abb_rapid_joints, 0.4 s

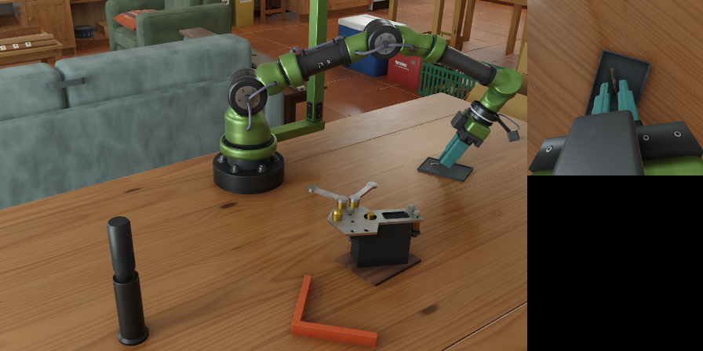R joints -58 63 2 52 -34 113 153, 232 422 29, -30 -36 -88, -76 65 -1, 14. Camera 1062 -653 647, -74 49 -46, 55 84 0
MoveAbsJ [-58.4,63.5,1.9,51.9,-34.2,112.8,152.7], vmax, fine, tool0;
g_MoveTo 13.6;

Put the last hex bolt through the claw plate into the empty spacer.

MoveAbsJ [-55.5,53.0,5.9,64.2,-37.3,104.1,149.9], vmax, fine, tool0;
g_MoveTo 0.2;
